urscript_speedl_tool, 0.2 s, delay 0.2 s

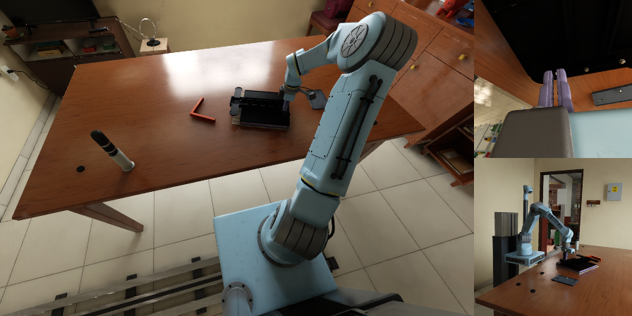R 218 551 622, -1 100 -3, 14 3 99, 6. Base. Camera 628, 0 84 54, 100 0 0

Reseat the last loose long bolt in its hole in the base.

speedl(in_tool([0.000, 0.000, -0.002, 0.00, 0.00, 0.00]), a=5)
rq_move(254)
set_base([0.000, 0.000, 0.00])
